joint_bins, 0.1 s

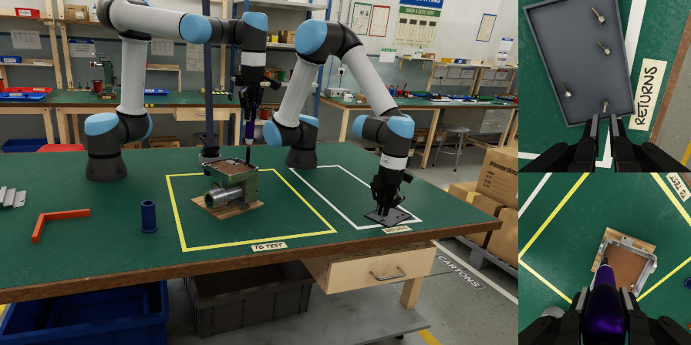R joints 43 8 87 95 90 -2, 371 57 312, 0 1 -100, 71 -71 -1, 34. L joints -16 22 110 132 90 -98, 624 444 51, 0 0 -100, 99 15 0, 11. Camera 1445 -292 544, -88 32 -36, 32 95 7

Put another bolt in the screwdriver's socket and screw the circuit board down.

128 128 128 128 128 128 71 128 128 128 128 128 128 33
